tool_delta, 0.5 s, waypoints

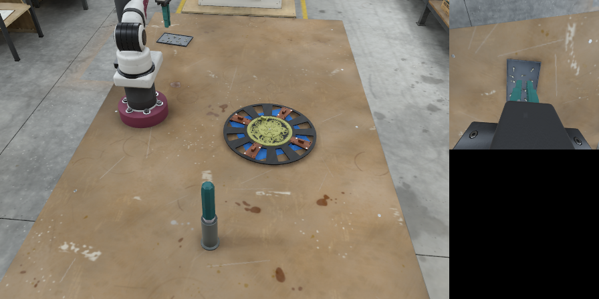R -259 729 1596, 1 100 -1, 29 1 96, 10. Camera 1563, 0 69 72, 100 0 0

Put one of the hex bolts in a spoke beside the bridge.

R510503500499501499500
